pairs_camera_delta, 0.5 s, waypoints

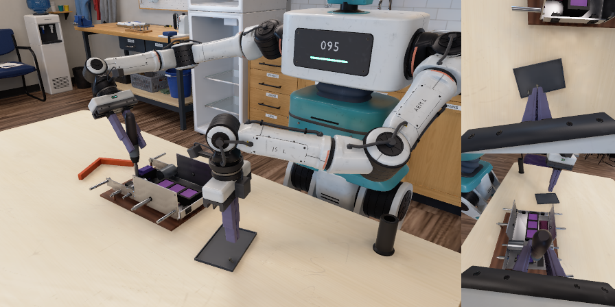R -274 -23 1085, 49 87 -8, -66 32 -68, 30. L 5 185 848, 7 87 49, 47 -46 75, 2. Base. Camera 577, -1 -91 -42

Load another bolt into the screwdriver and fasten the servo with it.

R: position x=+0 y=+5 z=+2 rotation rx=+0.4 ry=+0.1 rz=+0.0 grip=-30 | L: position x=+8 y=-12 z=-2 rotation rx=+14.0 ry=+6.5 rz=+13.9 grip=-2 | base forward=+0 left=+0 turn_left=+0.0
